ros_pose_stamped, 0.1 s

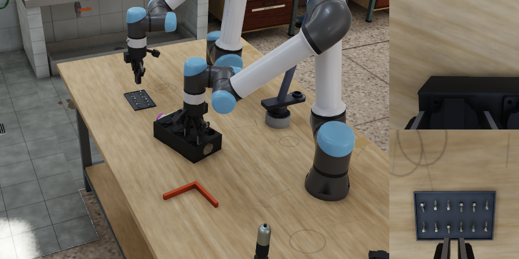R 460 -379 871, 2 1 -100, 0 100 1, 8. L 410 77 853, 0 0 -100, 33 -94 0, 58. Camera 1084 1538 1946, -35 -76 -55, -91 41 2
right_pose: {position: {x: 0.4598, y: -0.3791, z: 0.8706}, orientation: {x: -0.001, y: 1.000, z: 0.004, w: 0.009}}
right_gripper: {position: 0.0083}
left_pose: {position: {x: 0.4098, y: 0.0775, z: 0.8530}, orientation: {x: 0.986, y: 0.166, z: 0.001, w: 0.002}}
left_gripper: {position: 0.0582}

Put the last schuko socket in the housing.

right_pose: {position: {x: 0.4599, y: -0.3790, z: 0.8706}, orientation: {x: -0.001, y: 1.000, z: 0.004, w: 0.009}}
right_gripper: {position: 0.0092}
left_pose: {position: {x: 0.4098, y: 0.0775, z: 0.8560}, orientation: {x: 0.986, y: 0.166, z: 0.001, w: 0.003}}
